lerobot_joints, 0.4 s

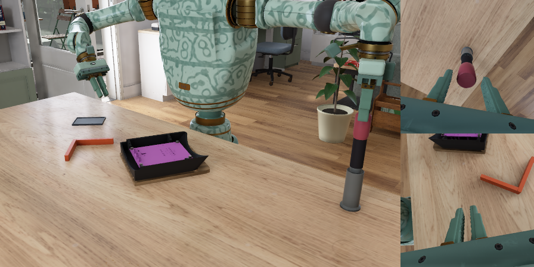R joints 71 59 -79 118 -104 60 -52, 427 -139 896, 5 62 -78, 100 -8 0, 12. L joints 96 83 -76 46 -137 120 -148, 354 744 1002, 1 -1 -100, -94 -34 -1, 52. Torso joints 295. Base. Camera 1222 1035 1284, -69 -62 -37, -66 75 0
{"right_j1.pos": 71.5, "right_j2.pos": 59.2, "right_j3.pos": -79.3, "right_j4.pos": 117.8, "right_j5.pos": -103.5, "right_j6.pos": 60.4, "right_j7.pos": -51.6, "right_grip.pos": 11, "left_j1.pos": 95.8, "left_j2.pos": 83.1, "left_j3.pos": -76.4, "left_j4.pos": 46.2, "left_j5.pos": -137.5, "left_j6.pos": 119.8, "left_j7.pos": -148.1, "left_grip.pos": 47, "t1.pos": 295.5, "forward.pos": 0.0, "left.pos": 0.0, "turn_left.pos": 0.0}

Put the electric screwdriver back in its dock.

{"right_j1.pos": 71.5, "right_j2.pos": 59.2, "right_j3.pos": -79.3, "right_j4.pos": 117.8, "right_j5.pos": -103.5, "right_j6.pos": 60.4, "right_j7.pos": -51.6, "right_grip.pos": 11, "left_j1.pos": 103.1, "left_j2.pos": 81.3, "left_j3.pos": -76.4, "left_j4.pos": 43.6, "left_j5.pos": -147.9, "left_j6.pos": 128.6, "left_j7.pos": -154.9, "left_grip.pos": 47, "t1.pos": 295.5, "forward.pos": 0.0, "left.pos": 0.0, "turn_left.pos": 0.0}
